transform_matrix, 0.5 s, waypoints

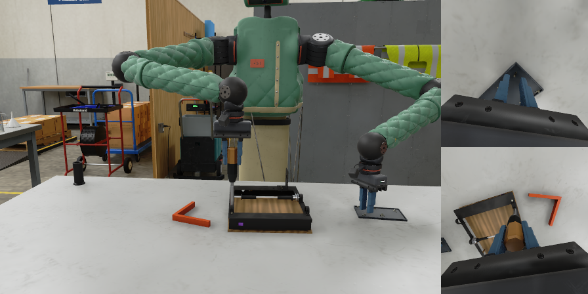R 814 -111 204, 2 0 -100, 0 -100 0, 31. L 719 326 30, 1 0 -100, -89 -45 -1, 22. Camera 1870 -38 475, -97 -10 -21, -10 99 0
right matrix: 1.000 0.001 0.025 0.814 0.001 -1.000 0.000 -0.111 0.025 0.000 -1.000 0.204; gripper: 0.031
left matrix: 0.451 -0.893 0.008 0.719 -0.893 -0.451 0.001 0.326 0.003 -0.008 -1.000 0.030; gripper: 0.022

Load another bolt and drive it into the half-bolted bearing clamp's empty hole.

right matrix: 1.000 0.001 0.025 0.813 0.001 -1.000 0.000 -0.111 0.025 0.000 -1.000 0.199; gripper: 0.021
